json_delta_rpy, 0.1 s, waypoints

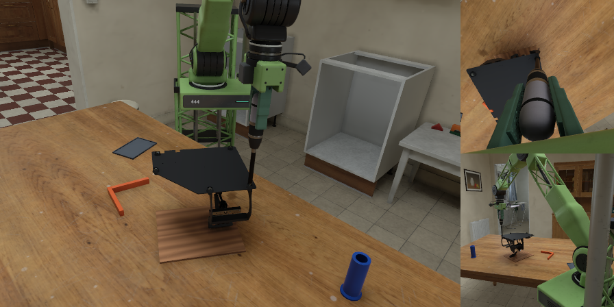R 925 24 350, 5 -2 -100, 99 13 5, 31. Base. Camera 1568 -141 643, -86 15 -48, 14 99 5

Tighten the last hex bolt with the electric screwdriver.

{"arm": {"position": {"x": 0.1, "y": -0.5, "z": -3.3}, "rotation": {"roll": -0.2, "pitch": 0.1, "yaw": 0.0}, "grip": 0.00}, "base": {"forward": -0.1, "left": -0.1, "turn_left": 0.0}}
